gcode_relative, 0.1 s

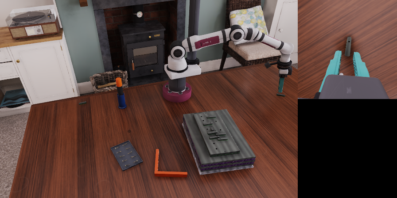R 194 551 804, 8 10 -99, 81 -59 0, 22. Camera 1127 -416 1604, -79 17 -59, 25 97 -5

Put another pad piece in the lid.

G91 G1 X-0.5 Y0.2 Z-1.0
